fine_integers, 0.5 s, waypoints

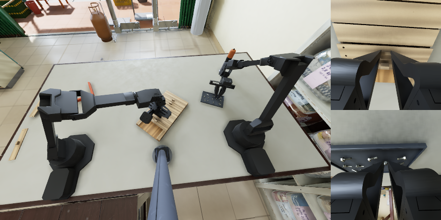R 335 -400 17, -55 22 -80, -37 -93 0, 6. L 221 1 40, 0 1 -100, -68 -74 -1, 17. Head -6 60. Camera -94 -6 652, 50 -5 -87, -10 -100 0
33517,-39989,1678,-28236,5429,9323,606,22055,140,4020,-29178,11338,31,1667,-986,10465

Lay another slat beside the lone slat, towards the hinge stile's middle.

33520,-39993,1681,-28236,5425,9330,169,22088,50,3708,-29212,11347,-9,1252,-981,10464
